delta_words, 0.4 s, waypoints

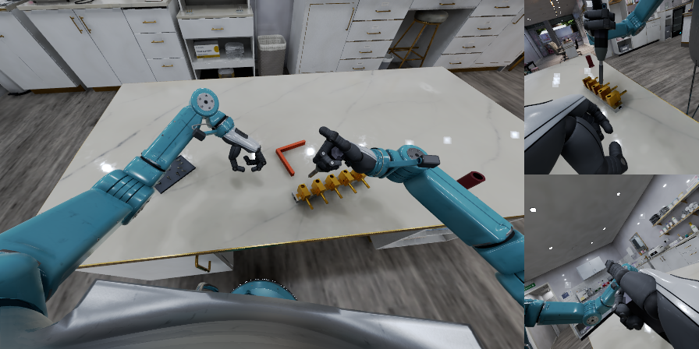R 105 286 206, -81 9 -58, -58 -27 76, 0, tips 66 95 79, 21 32 69, 4 30 67. L -43 438 312, 1 91 -41, -100 -2 -6, 7, tips 17 -31 106, 18 -63 108, 6 -43 74. Base. Camera 534, 0 82 57, 100 0 0

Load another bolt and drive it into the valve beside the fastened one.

R right 30 up 5 away 25 tipnear 13 cw 7 tipleft 9t498501500i500504491m501505490 L left 1 tipaway 0 open 1t500500500i500500500m500500500 B500500500
